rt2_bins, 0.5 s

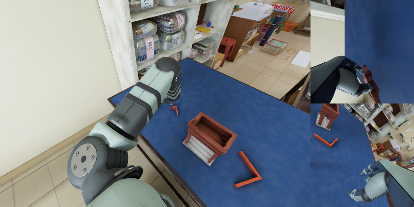R 524 -501 1082, 0 1 -100, 71 71 0, 26, tips 13 13 105, 12 66 106, 5 36 62, -8 34 55. L 391 456 807, -54 -8 -84, -11 -98 16, 13, tips 13 -21 104, 13 -55 105, 6 -37 54, -8 -35 48. Base. Head 48 48. Camera 108 57 1437, 44 50 -74, 75 -67 0

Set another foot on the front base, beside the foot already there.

0 128 128 128 128 128 128 172 128 128 128 128 128 128 128 128 128 128 128 128 133 127 130 87 49 78 255 128 124 126 129 132 127 128 128 128 128 127 127 128 128 128 128 128
